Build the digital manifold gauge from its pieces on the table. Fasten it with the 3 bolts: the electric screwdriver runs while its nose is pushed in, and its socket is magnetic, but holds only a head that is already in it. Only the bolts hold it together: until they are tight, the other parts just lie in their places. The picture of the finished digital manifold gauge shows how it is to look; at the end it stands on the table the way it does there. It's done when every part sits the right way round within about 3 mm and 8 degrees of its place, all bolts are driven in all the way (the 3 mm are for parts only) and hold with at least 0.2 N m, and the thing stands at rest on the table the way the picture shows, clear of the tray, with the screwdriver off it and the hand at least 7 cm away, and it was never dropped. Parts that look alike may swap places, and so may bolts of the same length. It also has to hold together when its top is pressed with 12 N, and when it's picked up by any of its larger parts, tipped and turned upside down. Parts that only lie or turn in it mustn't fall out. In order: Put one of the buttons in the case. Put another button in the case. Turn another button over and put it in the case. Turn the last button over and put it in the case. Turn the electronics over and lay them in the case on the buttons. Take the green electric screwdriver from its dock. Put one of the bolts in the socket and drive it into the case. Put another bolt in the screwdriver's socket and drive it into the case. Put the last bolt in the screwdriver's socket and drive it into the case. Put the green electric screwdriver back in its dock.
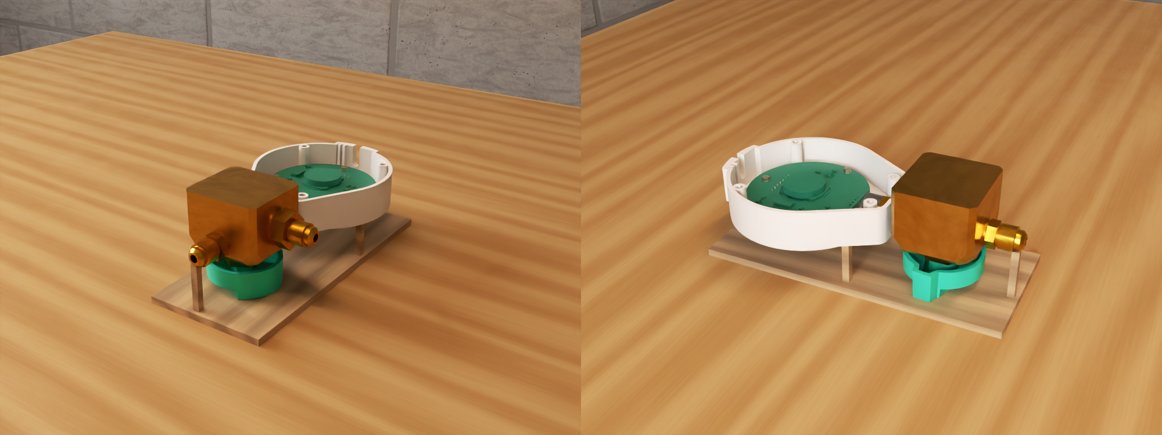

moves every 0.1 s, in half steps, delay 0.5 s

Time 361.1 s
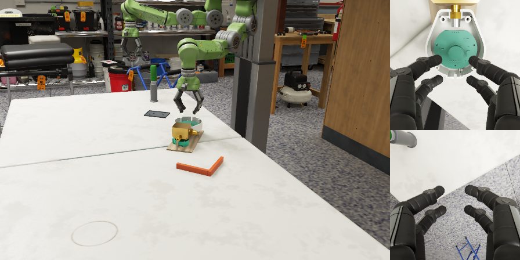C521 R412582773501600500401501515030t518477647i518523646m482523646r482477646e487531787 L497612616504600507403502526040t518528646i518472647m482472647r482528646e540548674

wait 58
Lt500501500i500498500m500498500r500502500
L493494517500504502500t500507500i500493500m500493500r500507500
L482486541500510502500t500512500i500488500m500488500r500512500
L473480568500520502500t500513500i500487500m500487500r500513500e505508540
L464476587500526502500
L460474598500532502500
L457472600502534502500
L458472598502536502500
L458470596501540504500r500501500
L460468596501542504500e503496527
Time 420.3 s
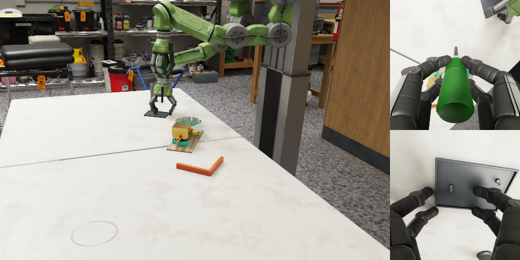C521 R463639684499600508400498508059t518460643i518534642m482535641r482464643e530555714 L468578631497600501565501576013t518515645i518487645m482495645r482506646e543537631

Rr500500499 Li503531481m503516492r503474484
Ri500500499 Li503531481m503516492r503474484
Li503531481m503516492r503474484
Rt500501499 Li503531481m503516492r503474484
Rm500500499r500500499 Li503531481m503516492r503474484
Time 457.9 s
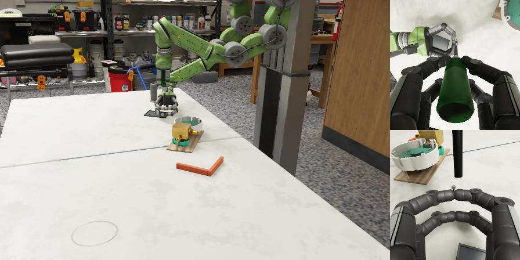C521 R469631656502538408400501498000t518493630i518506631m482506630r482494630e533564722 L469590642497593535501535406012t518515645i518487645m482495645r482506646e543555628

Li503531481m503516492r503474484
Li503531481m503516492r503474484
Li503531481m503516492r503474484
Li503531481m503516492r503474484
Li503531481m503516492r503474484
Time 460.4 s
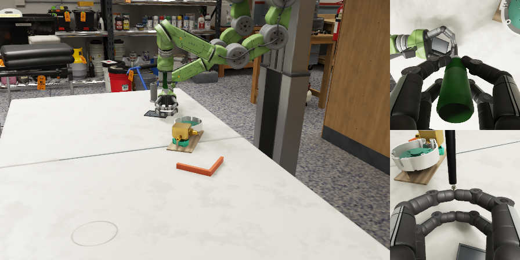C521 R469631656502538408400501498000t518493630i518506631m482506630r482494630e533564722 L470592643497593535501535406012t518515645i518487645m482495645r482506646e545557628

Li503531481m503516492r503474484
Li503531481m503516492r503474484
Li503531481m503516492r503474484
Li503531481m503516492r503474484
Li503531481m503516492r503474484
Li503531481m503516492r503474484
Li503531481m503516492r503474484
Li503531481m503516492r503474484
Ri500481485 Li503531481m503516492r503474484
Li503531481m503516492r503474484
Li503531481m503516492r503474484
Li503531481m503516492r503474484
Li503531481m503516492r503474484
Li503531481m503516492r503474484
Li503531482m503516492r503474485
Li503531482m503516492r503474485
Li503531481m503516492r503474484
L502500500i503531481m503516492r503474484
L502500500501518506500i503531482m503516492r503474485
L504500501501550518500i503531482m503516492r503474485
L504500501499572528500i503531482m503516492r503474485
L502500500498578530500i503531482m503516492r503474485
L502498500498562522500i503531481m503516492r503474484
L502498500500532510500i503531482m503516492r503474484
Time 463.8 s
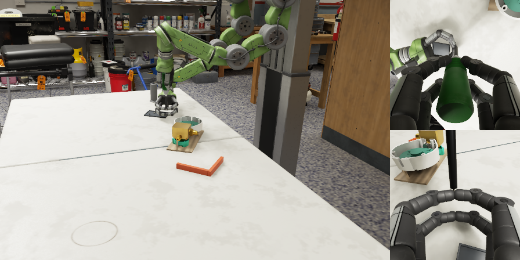C521 R469631656502538408400501498000t518493630i518506631m482506630r482494630e533564722 L470593643497593536486536408012t518515645i518487645m482495645r482506646e545557628

Ri499482486m500484489r500516489 L504498501499510504500i503531482m503516492r503474485
Rm500483488r500517488 L502498500499548518500i503531482m503516492r503474485
Ri499481485 L502498500499572526500i503531482m503516492r503474485
L502498500499580528500i503531481m503516492r503474484
L502498500500562522500i503531481m503516492r503474484
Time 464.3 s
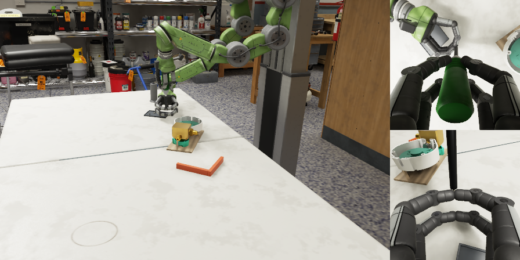C521 R469631656502538408400501498000t518493630i518506631m482506630r482495630e533565722 L470594643497594534556530423012t518515645i518487645m482495645r482506646e546555629

L502498500500532512500i503531481m503516492r503474484
Ri499481485 L504498501i503531482m503516492r503474484
Ri499481485 Li503531482m503516492r503474484
Ri499481485 Li503531481m503516492r503474484
Rt500509494i499483487m500485490r500515490 Li503531481m503516492r503474484
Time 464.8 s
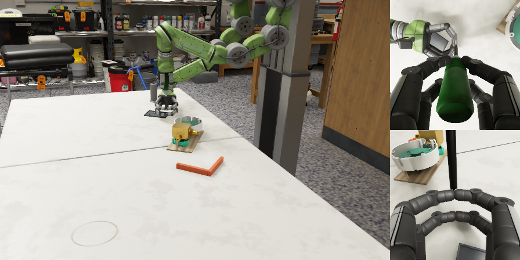C521 R469631656502538408400501498000t518493631i518506631m482506630r482495630e533565722 L470594643497594535523535409012t518515645i518487645m482495645r482506646e546556628

Rt500507496i499486490m500488493r500512493 Li503531481m503516492r503474484
Rt500506497i499488492m500490494r500510494 Li503531482m503516492r503474484
Rt500505497i499490492m500492495r500508495 Li503531482m503516492r503474484
Rt500504498i499491494m500493496r500507496 Li503531482m503516492r503474484
Ri499491494 Li503531481m503516492r503474484
Ri499492494m500494496r500506496 Li503531481m503516492r503474484
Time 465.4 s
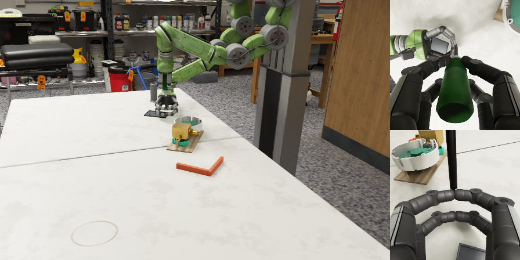C521 R469631656502538408400501498000t518493631i518506631m482506630r482495630e533565722 L470594643497593535500535406012t519515645i518487645m482495645r482506646e546557628

Rt500503499m500494497r500505497 Li503531482m503516492r503474484
Ri499493495 L502494498i503531482m503516492r503474484
Rm500495497 L502492498i503531482m503516492r503474484
Ri499493495 L503488496i503531481m503516492r503474484
Ri499493495 L503484494i503531481m503516492r503474484
L501482494i503531481m503516492r503474484
Ri499493495 L501482494i503531482m503516492r503474484
Rt500503498i500495497 L501484494i503531482m503516492r503474484
L503486494i503531482m503516492r503474484
L503490496i503531481m503516492r503474484
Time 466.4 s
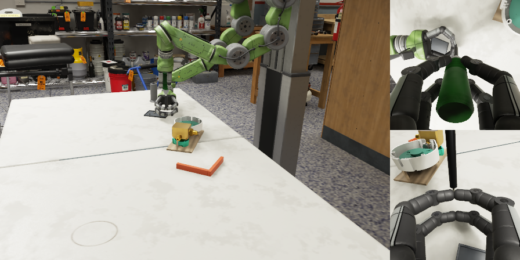C521 R469631656502538408400501498000t518493631i518506631m482506630r482494630e533565722 L470593643497593535501535406012t519515645i518487645m482495645r482506646e546557628

Li503531481m503516492r503474484
Li503531482m503516492r503474484
Li503531482m503516492r503474484
Li503531482m503516492r503474484
Li503531481m503516492r503474484
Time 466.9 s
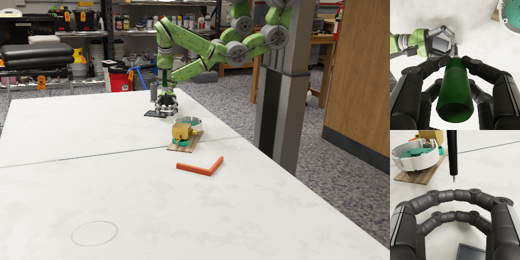C521 R469631656502538408400501498000t518494630i518504630m482506630r482494630e533565722 L470589642497593535501535406012t519515645i518487645m482495645r482506646e545554628

Li503531481m503516492r503474484
Li503531482m503516492r503474484
Li503531482m503516492r503474484
Li503531482m503516492r503474484
Li503531482m503516492r503474484
Li503531482m503516492r503474484
Li503531482m503516492r503474484
Li503531482m503516492r503474484
Li503531482m503516492r503474484
Li503531482m503516492r503474484
Li503531482m503516492r503474484
Li503531482m503516492r503474484
Li503531482m503516492r503474484
Li503531482m503516492r503474484
Li503531482m503516492r503474484
Li503531482m503516492r503474484
Li503531482m503516492r503474484
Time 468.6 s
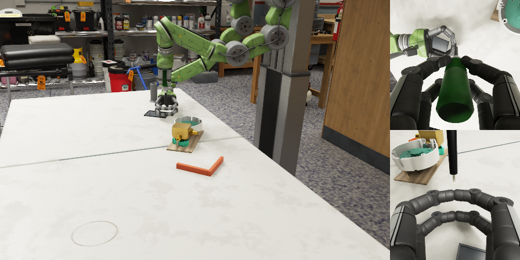C521 R469631656502538408400501498000t518494630i518504630m482506630r482494630e533565722 L470589642497593535501535406012t519515645i518487645m482495645r482506646e545554628

Li503531482m503516492r503474484
Li503531482m503516492r503474484
Li503531482m503516492r503474484
Li503531482m503516492r503474484
Li503531482m503516492r503474484
Li503531482m503516492r503474484
Li503531482m503516492r503474484
Li503531482m503516492r503474484
Li503531482m503516492r503474484
Li503531482m503516492r503474484
Li503531482m503516492r503474484
Li503531482m503516492r503474484
Li503531482m503516492r503474484
Li503531482m503516492r503474484
Li503531482m503516492r503474484
Li503531482m503516492r503474484
Li503531482m503516492r503474484
Li503531482m503516492r503474484
Li503531482m503516492r503474484
Li503531482m503516492r503474484
Li503531482m503516492r503474484
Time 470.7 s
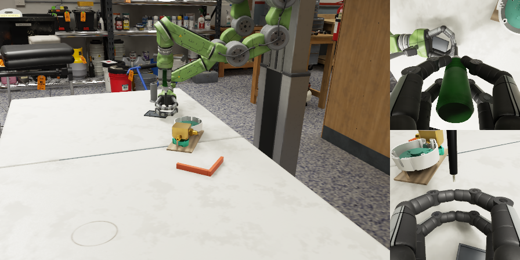C521 R469631656502538408400501498000t518494630i518504630m482506630r482494630e533565722 L470589642497593535501535406012t519515645i518487645m482495645r482506646e545554628

Li503531482m503516492r503474484
Li503531482m503516492r503474484
Li503531482m503516492r503474484
Li503531482m503516492r503474484
Li503531482m503516492r503474484
Li503531482m503516492r503474484
Li503531482m503516492r503474484
Li503531482m503516492r503474484
Li503531482m503516492r503474484
Li503531482m503516492r503474484
Li503531482m503516492r503474484
Li503531482m503516492r503474484
Li503531482m503516492r503474484
Li503531482m503516492r503474484
Li503531482m503516492r503474484
Li503531482m503516492r503474484
Li503531482m503516492r503474484
Li503531482m503516492r503474484
Li503531482m503516492r503474484
Li503531482m503516492r503474484
Li503531482m503516492r503474484
Li503531482m503516492r503474484
Li503531482m503516492r503474484
Li503531482m503516492r503474484
Li503531482m503516492r503474484
Li503531482m503516492r503474484
Li503531482m503516492r503474484
Li503531482m503516492r503474484
Li503531482m503516492r503474484
Li503531482m503516492r503474484
Li503531482m503516492r503474484
Li503531482m503516492r503474484
Li503531482m503516492r503474484
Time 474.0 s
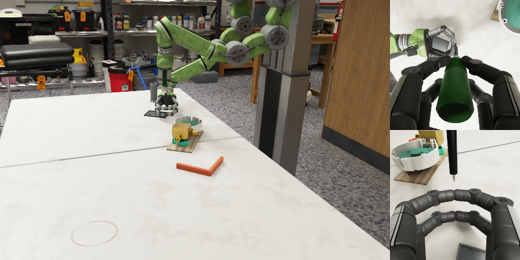C521 R469631656502538408400501498000t518494630i518504630m482506630r482494630e533565722 L470589642497593535501535406012t519515645i518487645m482495645r482506646e545554628

Li503531482m503516492r503474484
Li503531482m503516492r503474484
Li503531482m503516492r503474484
Li503531482m503516492r503474484
Li503531482m503516492r503474484
Li503531482m503516492r503474484
Li503531482m503516492r503474484
Li503531482m503516492r503474484
Li503531482m503516492r503474484
Li503531482m503516492r503474484
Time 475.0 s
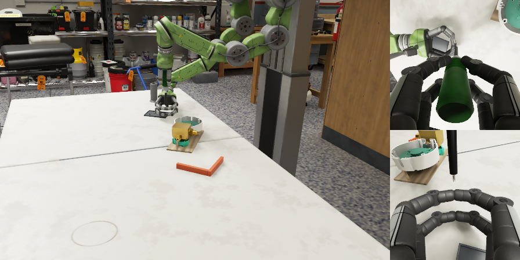C521 R469631656502538408400501498000t518494630i518504630m482506630r482494630e533565722 L470589642497593535501535406012t519515645i518487645m482495645r482506646e545554628

Li503531482m503516492r503474484
Li503531482m503516492r503474484
Li503531482m503516492r503474484
Li503531482m503516492r503474484
Li503531482m503516492r503474484
Li503531482m503516492r503474484
Li503531482m503516492r503474484
Li503531482m503516492r503474484
Li503531482m503516492r503474484
Li503531482m503516492r503474484
Li503531482m503516492r503474484
Li503531482m503516492r503474484
Li503531482m503516492r503474484
Li503531482m503516492r503474484
Li503531482m503516492r503474484
Li503531482m503516492r503474484
Li503531482m503516492r503474484
Li503531482m503516492r503474484
Li503531482m503516492r503474484
Li503531482m503516492r503474484
Li503531482m503516492r503474484
Li503531482m503516492r503474484
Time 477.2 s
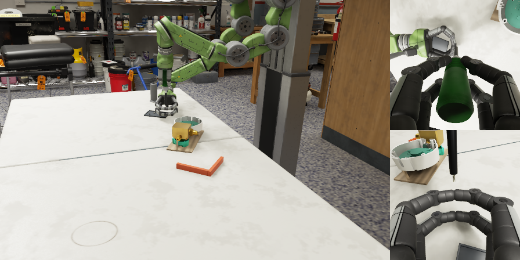C521 R469631656502538408400501498000t518494630i518504630m482506630r482494630e533565722 L470589642497593535501535406012t519515645i518487645m482495645r482506646e545554628

Li503531482m503516492r503474484
Li503531482m503516492r503474484
Li503531482m503516492r503474484
Li503531482m503516492r503474484
Li503531482m503516492r503474484
Li503531482m503516492r503474484
Li503531482m503516492r503474484
Li503531482m503516492r503474484
Li503531482m503516492r503474484
Li503531482m503516492r503474484
Li503531482m503516492r503474484
Li503531482m503516492r503474484
Li503531482m503516492r503474484
Li503531482m503516492r503474484
Li503531482m503516492r503474484
Li503531482m503516492r503474484
Li503531482m503516492r503474484
Li503531482m503516492r503474484
Li503531482m503516492r503474484
Li503531482m503516492r503474484
Li503531482m503516492r503474484
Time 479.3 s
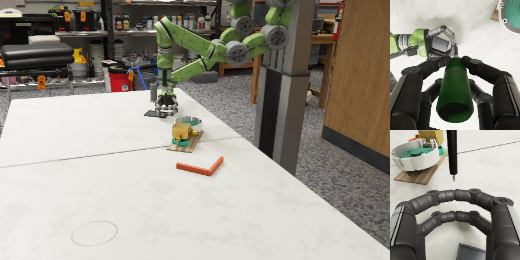C521 R469631656502538408400501498000t518494630i518504630m482506630r482494630e533565722 L470589642497593535501535406012t519515645i518487645m482495645r482506646e545554628

Li503531482m503516492r503474484
Li503531482m503516492r503474484
Li503531482m503516492r503474484
Li503531482m503516492r503474484
Li503531482m503516492r503474484
Li503531482m503516492r503474484
Li503531482m503516492r503474484
Li503531482m503516492r503474484
Li503531482m503516492r503474484
Li503531482m503516492r503474484
Li503531482m503516492r503474484
Li503531482m503516492r503474484
Li503531482m503516492r503474484
Li503531482m503516492r503474484
Li503531482m503516492r503474484
Li503531482m503516492r503474484
Li503531482m503516492r503474484
Li503531482m503516492r503474484
R501498504502500500500i500496497 L504492499i503531482m503516492r503474484
R500490522506500503500t500500499i500499499m500498499r500501499 L507472493498500500500i503531482m503516492r503474484
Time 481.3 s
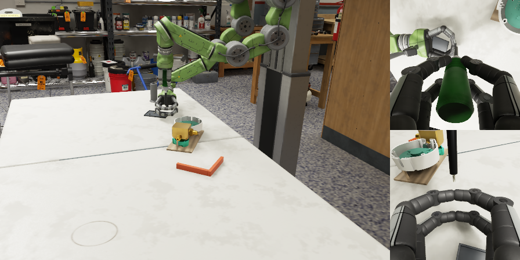C521 R469631656502538408400501498000t518494630i518504630m482506630r482494630e533565722 L470589642497593535501535406012t519515645i518487645m482495645r482506646e545554628

R494484542515496509500t500495500i500506500m500504500r500496500 L513450484496500499500i503531482m503516492r503474484
R484486554537490519500t500492500i500509500m500508500r500492500 L521428473492500501500i503531482m503516492r503474484e509444496
R473492558560486527500i500509501e514474501 L527416464488500500500i503531482m503516492r503474484e515422497
R466500553572480530500 L533416451482500499500i503531482m503516492r503474484
R463508544574478528500 L540440438476500498500i503531482m503516492r503474484
R461508537576474526500 L541482430470500498500i503530482m503516492r503474484
R459512535577472522500 L544526429470500498500i503530482m503516492r503474484
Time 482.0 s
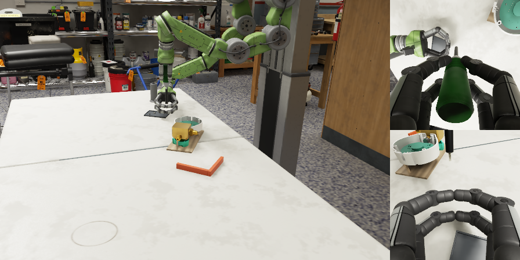C521 R468630660502543410400498497000t518493630i518505630m482507630r482493630e535564723 L471584640497594534501534406012t519515645i518487645m482495645r482506646e545551627

R455514536576470518500 L538558440476500498500i503530482m503516492r503474484e532540502
R454514538573470513500 L531570453482500497500i503530482m503516492r503474484e530542502
R461510535559474509500e448486460 L524562468488502498500i503530482m503516492r503474484
R472506529542482504500 L518544479i503530482m503516492r503474484e520524502
R485500517522492502500 L512522490496500501500i503530482m503516492r503474484
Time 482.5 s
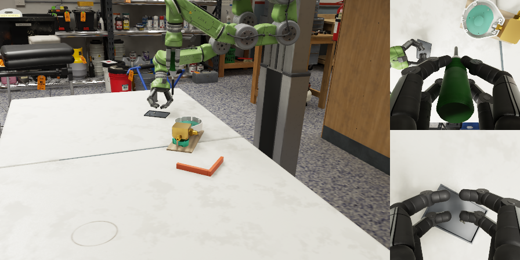C521 R459632676499590457406484469011t518486630i518514631m482514630r482486630e534558721 L480569624496599514501514401012t519515645i518487645m482495645r482506646e552537627

Li503530482m503516492r503474484
Li503530482m503516492r503474484
L502496502i503530482m503516492r503474484
R502500500 Li503530482m503516492r503474484
Li503530482m503516492r503474484
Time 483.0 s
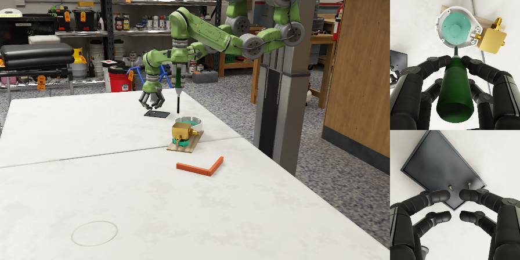C521 R449636686497600506416501445011t518486630i518514631m482514630r482486630e522555713 L486584613497600503500503400012t519515645i518487645m482495645r482506646e559546627

Li503530482m503516492r503474484
Li503530482m503516492r503474484
Li503530482m503516492r503474484
Li503530482m503516492r503474484
Li503530482m503516492r503474484
